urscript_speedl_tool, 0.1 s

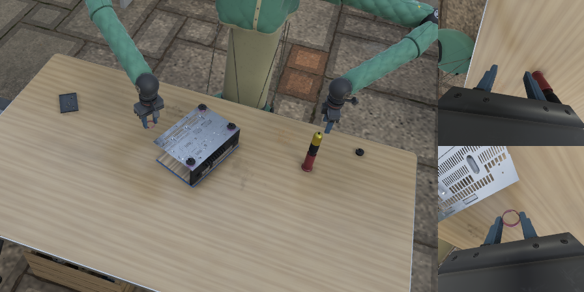R -178 1411 1279, 1 100 0, -79 1 -62, 36. L 555 1415 1318, 0 100 0, -6 0 -100, 56. Base. Camera 1554, 6 77 64, 100 -7 0

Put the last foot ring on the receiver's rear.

speedl(in_tool([0.127, 0.022, -0.038, -0.01, 0.03, -1.11]), a=5) # right
rq_move(180) # right
speedl(in_tool([0.207, 0.037, 0.071, -0.03, 0.00, -0.50]), a=5) # left
rq_move(125) # left
set_base([0.000, 0.000, 0.00])
